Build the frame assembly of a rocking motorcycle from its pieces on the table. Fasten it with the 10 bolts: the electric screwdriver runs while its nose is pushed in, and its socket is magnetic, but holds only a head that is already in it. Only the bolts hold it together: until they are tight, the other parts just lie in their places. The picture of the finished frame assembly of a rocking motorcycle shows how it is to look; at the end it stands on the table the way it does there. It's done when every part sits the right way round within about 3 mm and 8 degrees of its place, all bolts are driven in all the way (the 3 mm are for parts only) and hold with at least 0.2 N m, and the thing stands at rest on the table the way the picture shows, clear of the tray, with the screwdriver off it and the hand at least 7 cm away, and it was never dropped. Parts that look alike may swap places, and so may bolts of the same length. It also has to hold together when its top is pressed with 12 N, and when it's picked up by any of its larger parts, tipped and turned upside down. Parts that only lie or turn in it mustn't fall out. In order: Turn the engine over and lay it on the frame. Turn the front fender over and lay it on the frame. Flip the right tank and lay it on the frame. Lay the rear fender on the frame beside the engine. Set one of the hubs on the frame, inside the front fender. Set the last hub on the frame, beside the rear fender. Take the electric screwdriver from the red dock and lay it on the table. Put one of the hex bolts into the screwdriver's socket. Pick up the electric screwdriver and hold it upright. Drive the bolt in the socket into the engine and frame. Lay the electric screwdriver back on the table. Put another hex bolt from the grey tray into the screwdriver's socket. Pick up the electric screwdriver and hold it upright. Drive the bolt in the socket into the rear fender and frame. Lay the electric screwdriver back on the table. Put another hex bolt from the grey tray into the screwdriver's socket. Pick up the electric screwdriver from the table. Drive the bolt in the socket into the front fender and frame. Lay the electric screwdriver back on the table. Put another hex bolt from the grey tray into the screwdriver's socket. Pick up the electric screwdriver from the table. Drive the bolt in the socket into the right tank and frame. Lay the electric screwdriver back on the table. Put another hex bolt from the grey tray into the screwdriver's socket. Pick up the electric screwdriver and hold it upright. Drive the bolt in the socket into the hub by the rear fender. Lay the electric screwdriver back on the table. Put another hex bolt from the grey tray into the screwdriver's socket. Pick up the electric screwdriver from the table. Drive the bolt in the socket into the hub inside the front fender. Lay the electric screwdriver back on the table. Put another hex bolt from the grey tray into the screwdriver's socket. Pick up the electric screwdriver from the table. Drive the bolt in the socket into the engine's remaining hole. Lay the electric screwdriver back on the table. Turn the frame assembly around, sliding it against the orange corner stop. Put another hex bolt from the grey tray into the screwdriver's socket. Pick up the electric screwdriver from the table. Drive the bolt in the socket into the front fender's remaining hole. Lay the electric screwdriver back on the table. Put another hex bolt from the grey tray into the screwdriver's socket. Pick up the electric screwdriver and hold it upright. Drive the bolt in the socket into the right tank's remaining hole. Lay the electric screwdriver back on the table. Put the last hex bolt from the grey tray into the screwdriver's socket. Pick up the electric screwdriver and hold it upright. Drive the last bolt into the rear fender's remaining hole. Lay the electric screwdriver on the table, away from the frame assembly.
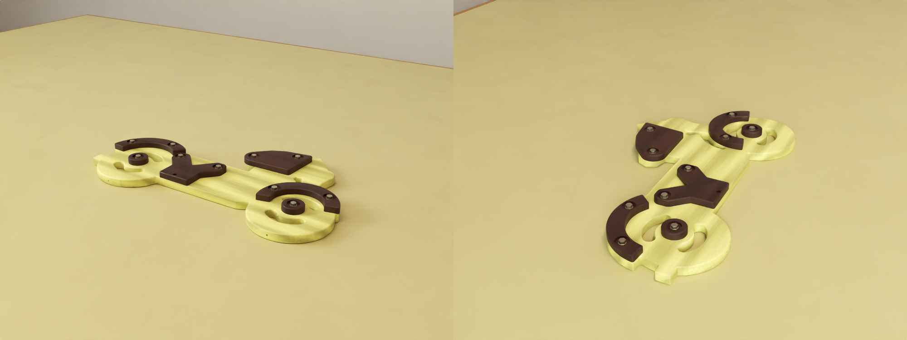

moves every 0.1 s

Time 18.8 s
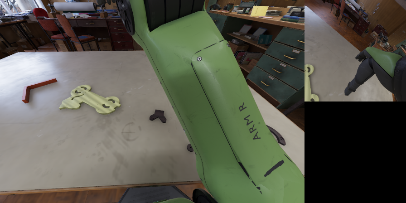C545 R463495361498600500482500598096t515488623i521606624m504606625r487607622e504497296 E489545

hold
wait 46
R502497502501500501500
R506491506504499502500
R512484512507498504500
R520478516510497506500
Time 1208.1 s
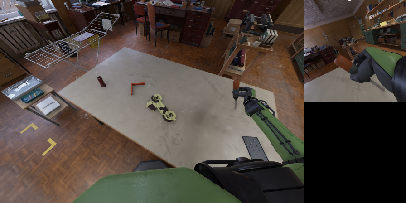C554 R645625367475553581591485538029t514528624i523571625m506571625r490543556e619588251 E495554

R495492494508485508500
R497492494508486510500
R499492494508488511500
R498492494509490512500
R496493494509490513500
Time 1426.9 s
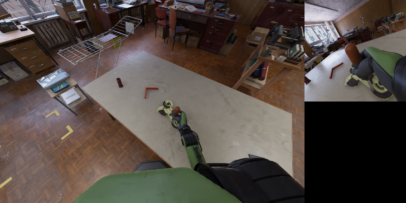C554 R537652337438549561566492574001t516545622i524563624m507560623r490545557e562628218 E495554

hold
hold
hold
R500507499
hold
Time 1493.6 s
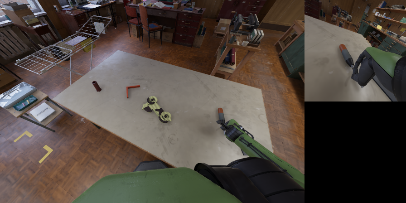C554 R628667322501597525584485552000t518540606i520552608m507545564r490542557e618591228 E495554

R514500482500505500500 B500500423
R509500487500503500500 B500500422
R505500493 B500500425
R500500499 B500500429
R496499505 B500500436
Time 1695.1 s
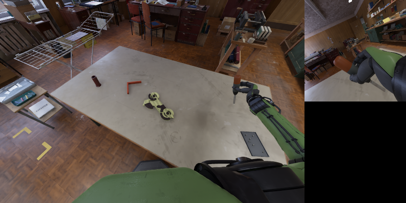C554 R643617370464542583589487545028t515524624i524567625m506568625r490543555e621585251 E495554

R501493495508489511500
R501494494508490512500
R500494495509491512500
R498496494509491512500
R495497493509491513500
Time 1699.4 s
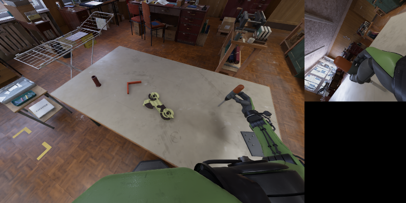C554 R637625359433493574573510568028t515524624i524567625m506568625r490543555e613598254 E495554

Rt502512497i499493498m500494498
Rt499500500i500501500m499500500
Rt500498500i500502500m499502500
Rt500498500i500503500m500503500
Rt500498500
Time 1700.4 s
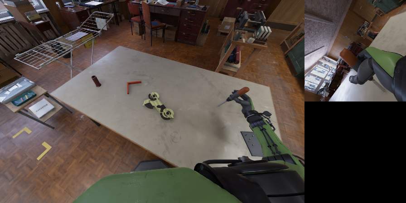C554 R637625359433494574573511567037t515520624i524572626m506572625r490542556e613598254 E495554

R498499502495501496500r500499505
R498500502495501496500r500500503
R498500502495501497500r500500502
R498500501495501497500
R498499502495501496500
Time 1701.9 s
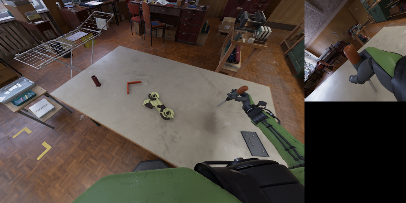C554 R635626362442525578582512557036t515521624i524572626m506572625r490541560e620587247 E495554

R497500501496503496500
R498500501496503497500
R499500501497504497500
R499500502497504497500
R498500501497504498500
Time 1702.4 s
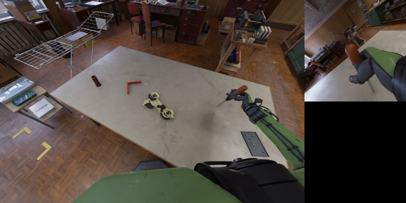C554 R635627363448533579585511551036t515521624i524572626m506572625r490541560e621585247 E495554

R498500501497504498500r500500501
R499500501498504498500
R499500502498504498500
R498500502498505498500
R498500501498505499500
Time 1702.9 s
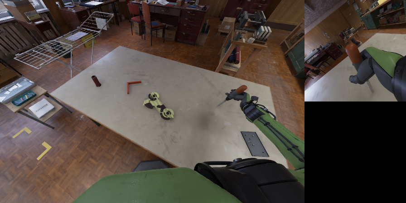C554 R634627364457538582590509543036t515521624i524572626m506572625r490541561e622584247 E495554

R499500501498505499500
R499500501499504499500i499500499
hold
hold
Rt500501500m500498500r500499505
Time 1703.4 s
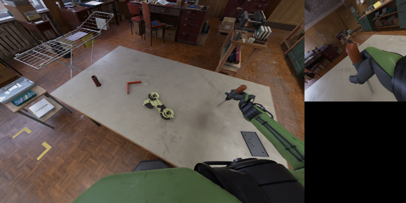C554 R634627364461540583592509538036t515521624i523572625m506572625r490541561e621585247 E495554

Rt500505500i501497501m500495500
Ri501502501
Rt500504500m500495500r500500502
Rt500504500m500495500
Rt500504500m500500499
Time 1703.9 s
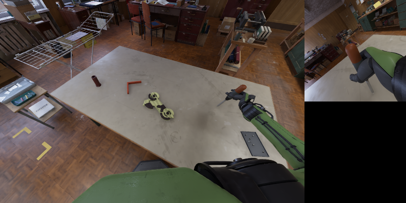C554 R634627364461540583592509538029t515527624i524574626m506567626r490540566e621585247 E495554

Rt500504500m500501499
Rt500504500
Rt500503500
Rt500503500
Rt500503500
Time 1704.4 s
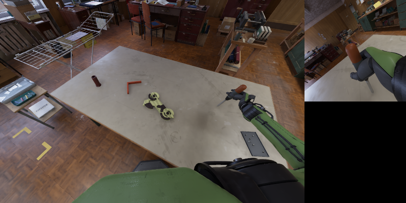C554 R634627364461540583592509538025t515532624i524574626m506568625r490540566e621585247 E495554

Rt500503500
Rt500503500
Rt500503500
Rt500503500
Rt499503500
Rt499503500
Rt500503500
Rt500503500
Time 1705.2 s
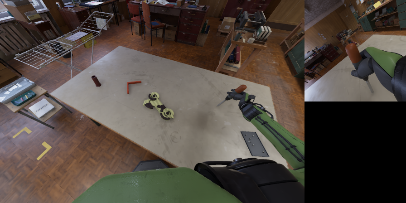C554 R634627364461540583592509538016t515540624i524574626m506568625r490540566e621585247 E495554

Rt500503500
Rt500502499i499496500m500498500
Rt501511495i499492498m500493498r500500498
Rt503521490i499487497m500488496r500500497
Rt503524487i499487496m499487494r500500497
R500499499500500500500t502522489i499491498r500500497
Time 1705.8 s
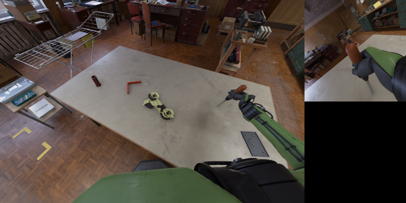C554 R634627364461540583592509538004t516546622i523565623m506564624r490541563e621585246 E495554

R500496499500499500500i499494499m499489495r500500497
R500492499500498500500r500500497
R499489499500497500500m500490496r500500497
R499488499500496500500r500500497
R499491499r500501497
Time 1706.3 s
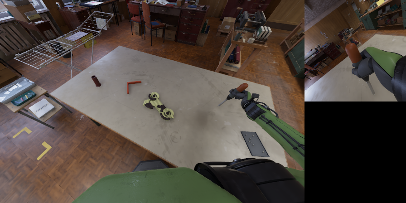C554 R634624364457540581590510543004t516546622i523566624m506562623r490542560e624580247 E495554

R500495500500499499500t501521489
Rt500521489r500501498
Rr500500498
hold
Rm499492497
hold
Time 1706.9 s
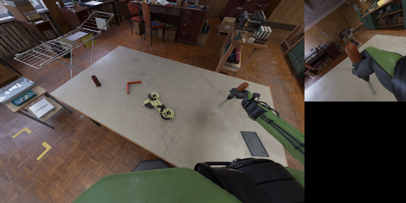C554 R634623364457540581590509543003t516546622i523566624m506562623r490544558e624579247 E495554

hold
Ri500494499m500492496
hold
Rt500520490
hold
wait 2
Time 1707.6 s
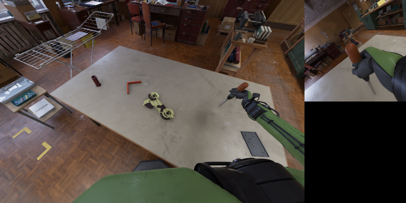C554 R634623364457540581590509543003t516546622i523566624m506562623r490544558e624579247 E495554

Rt499520490
hold
hold
hold
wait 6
Rt499520490
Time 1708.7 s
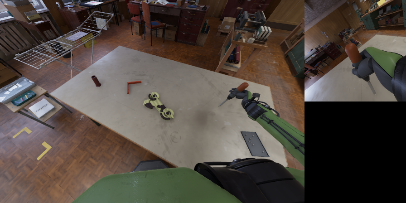C554 R634623364457540581590509543003t516546622i523566624m506562623r490544558e624579247 E495554

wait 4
Ri500495499
hold
hold
Rt498520490
hold
Rt498519491
hold
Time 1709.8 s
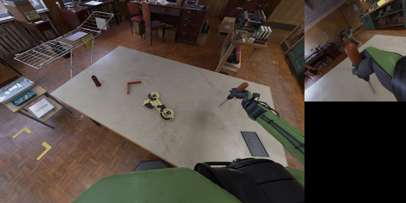C554 R634623364457540581590509543003t515545622i523565623m506562623r490544558e624579247 E495554

hold
Rt499521490
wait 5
Ri500496500m499491496
hold
hold
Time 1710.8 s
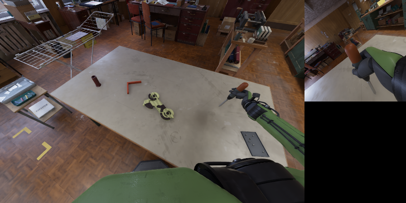C554 R634623364457540581590509543004t515545622i524566624m506562623r490544558e624579247 E495554

Ri500494499
Rm500492496
Rt499520490
Ri500495499
hold
hold
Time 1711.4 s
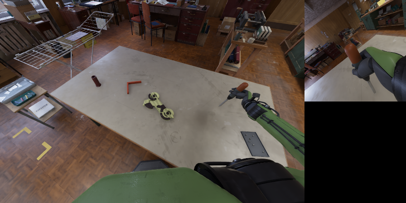C554 R634623364457540581590509543004t515545622i524565624m507562623r490544558e624579247 E495554

Ri499496499
hold
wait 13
Rm499491495
hold
Rm499491496
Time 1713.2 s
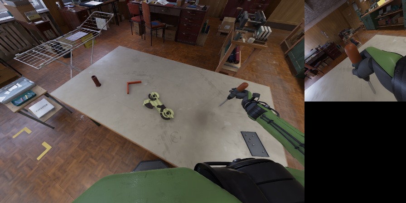C554 R634623364457540581590509543003t515545622i524565624m506562623r490544558e624579247 E495554

hold
hold
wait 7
Rt499520491
hold
R499497499500499499500
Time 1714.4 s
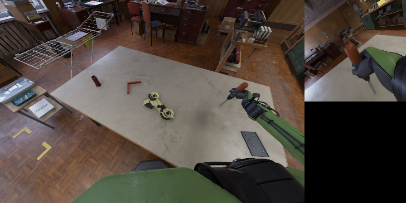C554 R634623364457540581590509543004t515545622i524566624m506562623r490544558e624579247 E495554

R494492500499497498500t499520490
R487486502498494495500
R477483502498491493500
R469484502497489491500
R461489500497488491500
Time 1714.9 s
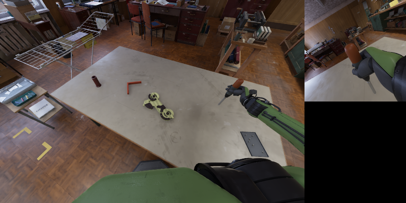C554 R624618364451548573584502555003t515545622i524566624m506562623r490544558e626572248 E495554

R455494498498488492500
R452497496500488493500
R451498493500489493500
R451499491501490494500
R451499489502490496500
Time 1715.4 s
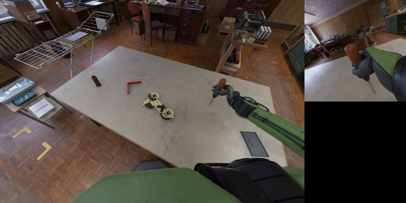C554 R601617361445554563572493569003t515545622i524566624m506562623r490544558e626572247 E495554

R452499488502491497500
R453499486503491497500
R454498485503491497500
R454495484504491497500
R454493482504491497500t498519491
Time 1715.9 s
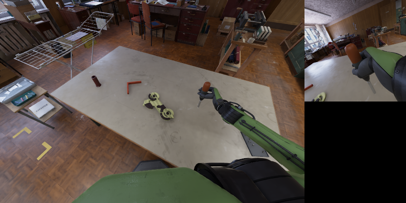C554 R576616354438554557560485579003t515545622i524566624m506562623r490544558e622584242 E495554

R455491480504492497500
R457489479504492497500
R459487479505492497500m500491495
R465487481505493498500
R473488485504494498500
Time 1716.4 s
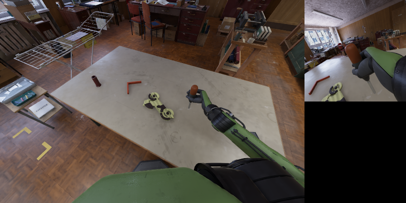C554 R554610343433552553547475585003t515545622i524566624m506562623r490544558e616594237 E495554

R485492491e496506496
hold
hold
hold
hold
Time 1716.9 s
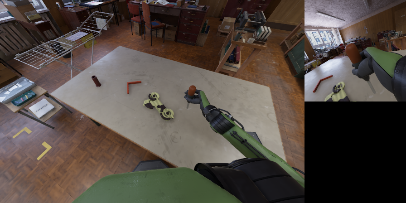C554 R551610341432552552545473585003t515545622i524566624m507562623r490544558e615596236 E495554

Rt499519491
hold
R499498499500499500500 B500500506
R497498498501498500500 B500500519
R493497497503497500500 B500500536
R489496495503495500500 B500500551
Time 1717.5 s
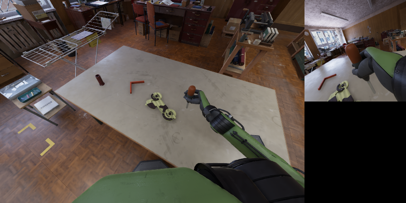C554 R550609340431551551543472586003t515545622i524566624m507562623r490544558e615596236 E495554

R488494493503494500500 B500500562
R490494493502494500500 B500500570
R492495494502496500500 B500500573
R495496496501497500500 B500500574
B500500569
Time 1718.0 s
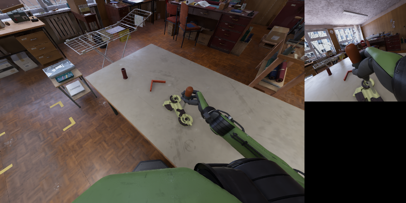C554 R545607337426548547536469588003t515545622i524566624m507561623r490544558e615595235 E495554

R500500500500500500500 B500500561
R503502502499502500500 B500500550
R506502504499504500500 B500500536
R509503506498505499500 B500500520
R511504506497506499500
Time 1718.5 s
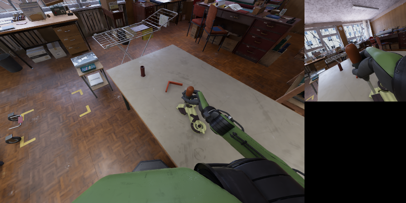C554 R548608339428549549540471587003t515545622i524566624m507561623r490544558e615596235 E495554

R511504505497506499500
R508501504498504499500
R504500502499502499500
hold
hold
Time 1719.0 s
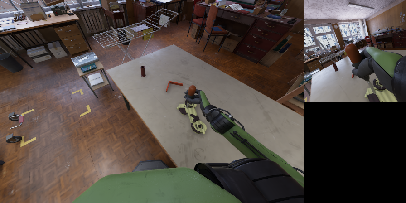C554 R551610341432552552545473585003t515545622i524566624m507561623r490544558e615596236 E495554

Ri500496499
hold
hold
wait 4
R500500500
R503503502499502502500
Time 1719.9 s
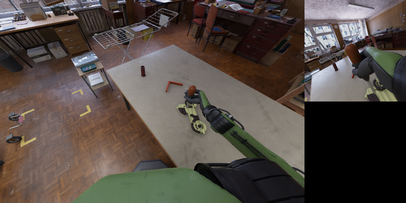C554 R551610341432552552545473585003t515545622i524565623m507561623r490544558e615596236 E495554

R506507503498504504500
R510512505497506507500
R512515506496507508500e492511496
R511516505496507508500
R509517505497506507500
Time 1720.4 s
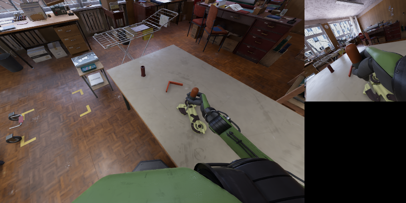C554 R556617344431546556557485581003t515545622i524565623m507561623r490544558e611601234 E495554

R506514503499503505500
R502513500
R500508498500501500500m499491495
hold
hold
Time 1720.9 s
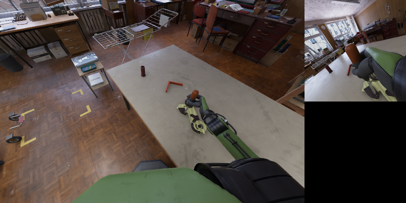C554 R557622345431544558559488580003t515545622i524565623m506562623r490544558e607605232 E495554

hold
hold
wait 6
Ri500497500
hold
hold
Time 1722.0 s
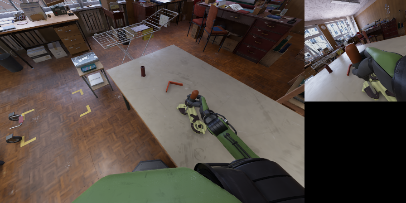C554 R557622345431544558559488580004t515545622i524566624m506562623r490544558e607605232 E495554

Ri500495499
hold
hold
Ri500496499
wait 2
Rt500519491i500497500
hold
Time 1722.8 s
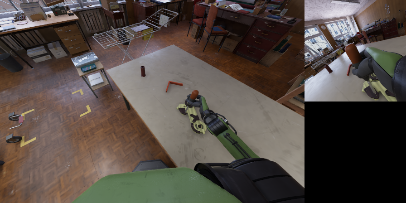C554 R557622345431544558559488580003t515545622i525565624m506562623r490544558e607605232 E495554

hold
hold
hold
hold
hold
hold
Ri499495499
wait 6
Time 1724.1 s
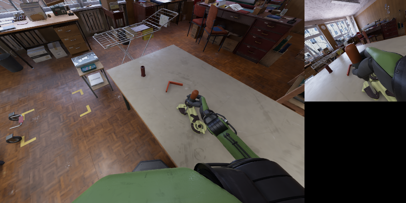C554 R557622345431544558559488580003t515545622i524566624m506562623r490544558e607605232 E495554

Rm499491496
hold
hold
hold
hold
hold
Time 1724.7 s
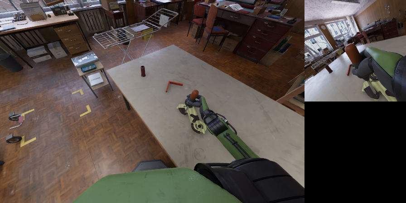C554 R557622345431544558559488580003t515545622i524566624m506562623r490544558e607605232 E495554

hold
R500502498500499500500
R500504497500498500500
R501504497
hold
hold
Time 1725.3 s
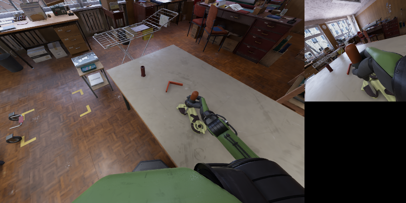C554 R558623344430544556558488581003t515545622i524566624m506562623r490544558e608605231 E495554

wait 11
Rt500518492
hold
Rr500499498
hold
hold
hold
Rt499519491
hold
hold
hold
hold
hold
hold
hold
hold
hold
hold
Ri499495499
hold
hold
hold
hold
hold
hold
R500499501
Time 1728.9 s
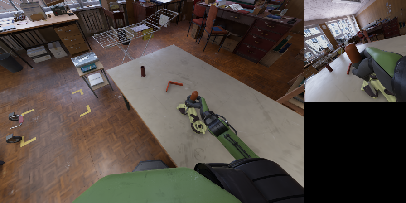C554 R558623344430544556558488581004t515545622i524565624m506561623r490544557e608605231 E495554

hold
R499500500m500492496
R499501499
R500501499
R500501500
